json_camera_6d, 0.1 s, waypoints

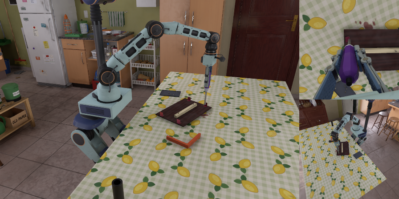R 364 -104 1463, -1 92 39, -48 34 -81, 28. Base. Camera 726, -3 -90 -43
{"arm": {"position": [0.364, -0.104, 1.463], "rotation": [0.877, 0.193, -0.439, -0.480, 0.339, -0.809], "gripper": 0.028}, "base": [0.000, 0.000, 0.000]}

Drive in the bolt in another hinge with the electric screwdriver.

{"arm": {"position": [0.355, -0.100, 1.464], "rotation": [0.878, 0.183, -0.443, -0.478, 0.401, -0.781], "gripper": 0.001}, "base": [0.000, 0.000, 0.000]}
